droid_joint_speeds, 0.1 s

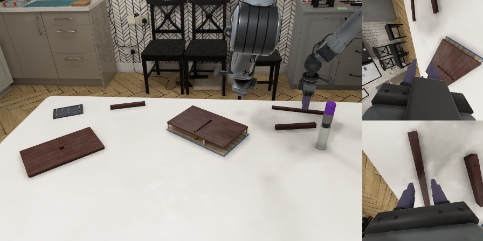R joints -30 15 -9 70 -10 -37 -7, 98 -299 43, 0 0 -100, -48 88 0, 42. L joints -33 40 -38 109 -8 -15 -103, 176 99 251, 37 -59 -72, -14 73 -67, 32. Torso joints 772. Base. Camera -450 999 812, 62 -57 -54, -69 -72 -5

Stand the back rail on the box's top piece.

[0.17, -0.04, -0.05, -0.34, 0.04, 0.17, -0.05, 0.55, 0.00, 0.00, 0.00, 0.00, 0.00, 0.00, 0.00, 0.66, 0.000, 0.000, 0.000, 0.00]
